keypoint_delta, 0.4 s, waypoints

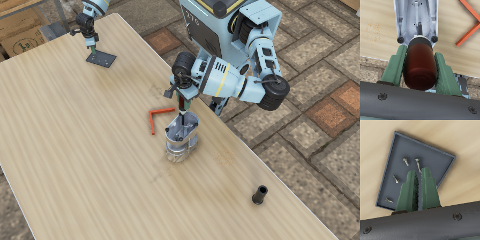R -480 1282 1325, 0 100 0, -23 0 97, 7. L 17 997 750, 0 100 0, -59 0 81, 37. Base. Camera 1327, 0 83 56, 100 0 0

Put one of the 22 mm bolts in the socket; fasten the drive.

R500500500501500496499500505 L500508501506500491494500507 B500500500
